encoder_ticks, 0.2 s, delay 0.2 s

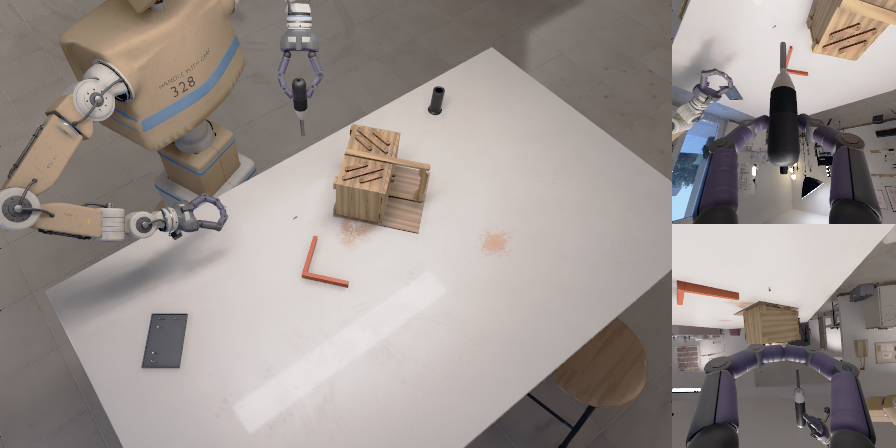R joints 36 82 -84 126 1 12 -36, 304 -209 909, 40 82 -41, -87 48 12, 0, tips 0 -7 129, 0 6 130. L joints 122 30 -82 115 -64 12 40, 392 45 1170, 32 -53 -78, 85 53 -1, 28, tips 0 22 145, 0 -23 146. Torso joints 507. Base. Camera 996 -780 2135, -28 47 -84, 85 52 0
2459,2985,1088,3480,2064,2181,1639,0,0,-7,129,0,6,130,3431,2391,1111,3358,1315,2184,2507,28,0,22,145,0,-23,146,507,0,0,2048

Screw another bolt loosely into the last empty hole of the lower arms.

2393,2775,1094,3417,2226,2186,1551,0,0,-1,126,0,-2,124,3437,2304,1132,3382,1316,2140,2613,13,0,-5,133,0,18,123,507,0,0,2048
